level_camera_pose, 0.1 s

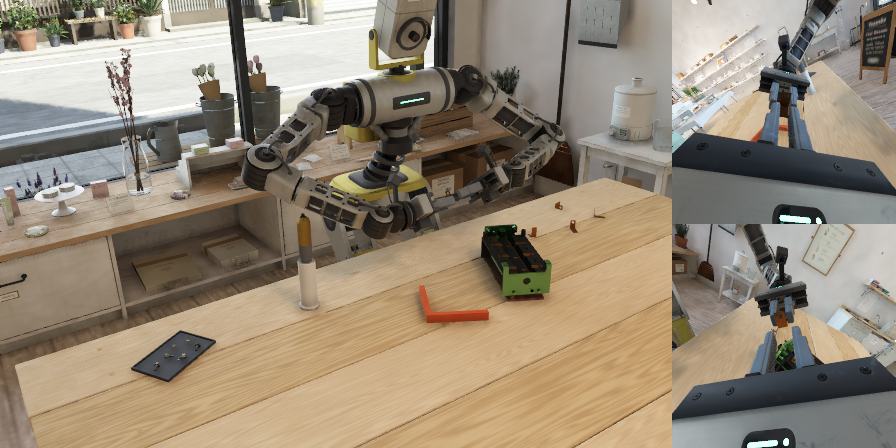R 235 595 1466, 81 6 58, 47 -64 -60, 23. L 273 588 1504, -78 0 -62, -47 64 60, 13. Base. Camera 760, -2 40 92, 100 5 0
R559649617581506558547436440023 L568647626422500438453564560013 B500500500

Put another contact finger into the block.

L568647626422500438453564560000
